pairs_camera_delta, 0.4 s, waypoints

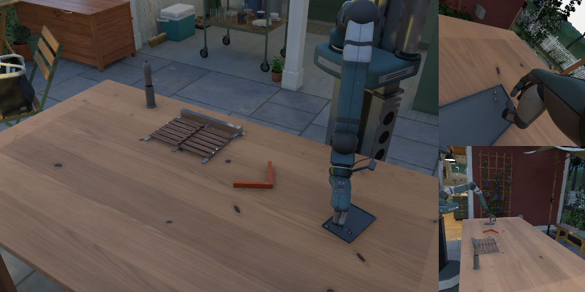R 351 225 1190, 7 85 52, -33 51 -80, 4, tips 17 33 107, 18 61 108, 7 43 74. Base. Camera 880, -1 -83 -55

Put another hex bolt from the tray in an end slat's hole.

position x=+12 y=+15 z=+6 rotation rx=-0.7 ry=-1.3 rz=-0.4 grip=-1 thumb thumb_x=+0 thumb_y=+1 thumb_z=+0 index index_x=+0 index_y=+0 index_z=+0 middle middle_x=+0 middle_y=+0 middle_z=-1 | base forward=+0 left=+0 turn_left=+0.0
